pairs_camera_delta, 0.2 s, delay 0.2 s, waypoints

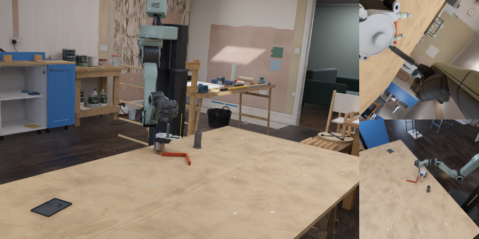R -83 -20 1857, -33 24 -91, 94 16 -30, 0, tips 44 75 124, 27 47 79, 7 46 79, -13 43 72. Base. Camera 615, 7 -97 -22

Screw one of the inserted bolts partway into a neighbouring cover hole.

position x=-1 y=+9 z=+2 rotation rx=+0.0 ry=-0.1 rz=+0.2 thumb thumb_x=-1 thumb_y=+3 thumb_z=-2 index index_x=+0 index_y=+9 index_z=-10 middle middle_x=+0 middle_y=+9 middle_z=-6 ring ring_x=+0 ring_y=+9 ring_z=-8 | base forward=+0 left=+0 turn_left=+0.0
